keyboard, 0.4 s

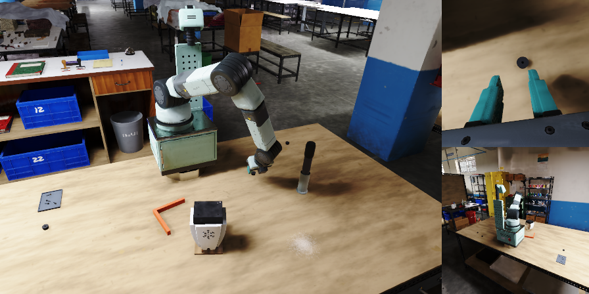R 153 733 1037, -12 80 59, 96 -6 28, 36. Camera 797, 1 52 86, 100 -1 0

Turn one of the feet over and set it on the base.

> d7 f16 w20 i1 e3 j4
